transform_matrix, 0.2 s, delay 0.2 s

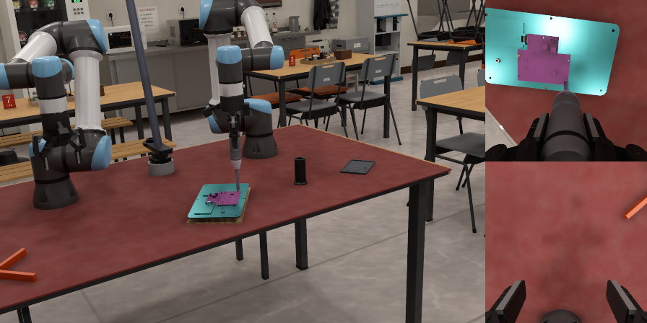R 378 -437 986, 0 -1 -100, 0 -100 1, 81. L 456 88 964, 1 0 -100, -87 50 -1, 36. Camera 1955 -729 1427, -83 47 -30, 50 86 -6
right matrix: 1.000 0.001 -0.004 0.378 0.001 -1.000 -0.007 -0.437 -0.004 0.007 -1.000 0.986; gripper: 0.081
left matrix: -0.500 -0.866 0.005 0.456 -0.866 0.500 -0.004 0.088 0.000 -0.006 -1.000 0.964; gripper: 0.036

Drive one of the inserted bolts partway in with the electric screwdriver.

left matrix: -0.499 -0.866 0.008 0.456 -0.866 0.499 0.002 0.088 -0.006 -0.006 -1.000 0.957; gripper: 0.026
